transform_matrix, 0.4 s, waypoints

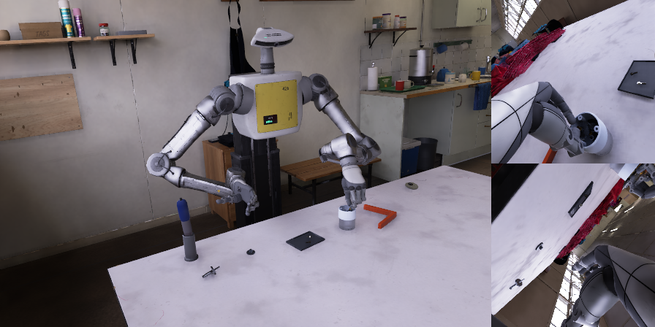R 430 -391 888, 57 -82 -1, 82 57 -10, 104, tips 9 -10 133, 25 109 136, 6 112 135, -11 113 132. L 592 5 844, 0 0 -100, -94 34 0, 0, tips 18 -39 123, 19 -63 124, 7 -47 80, -11 -43 71. Base. Camera 1564 -898 1427, -86 43 -29, 46 88 -7
right matrix: -0.089 0.818 0.569 0.430 -0.047 0.567 -0.822 -0.391 -0.995 -0.100 -0.012 0.888; gripper: 0.104; thumb: 0.009 -0.010 0.133; index: 0.025 0.109 0.136; middle: 0.006 0.112 0.135; ring: -0.011 0.113 0.132
left matrix: -0.344 -0.939 0.003 0.592 -0.939 0.344 0.002 0.005 -0.003 -0.002 -1.000 0.844; gripper: 0.000; thumb: 0.018 -0.039 0.123; index: 0.019 -0.063 0.124; middle: 0.007 -0.047 0.080; ring: -0.011 -0.043 0.071
base: 0.000 0.000 0.000

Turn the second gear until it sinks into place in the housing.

right matrix: -0.089 0.817 0.570 0.430 -0.049 0.568 -0.822 -0.391 -0.995 -0.101 -0.011 0.888; index: 0.025 0.112 0.134; middle: 0.006 0.112 0.136
left matrix: -0.344 -0.939 0.003 0.593 -0.939 0.344 0.002 0.005 -0.003 -0.002 -1.000 0.837; thumb: 0.018 -0.041 0.122; index: 0.019 -0.061 0.123
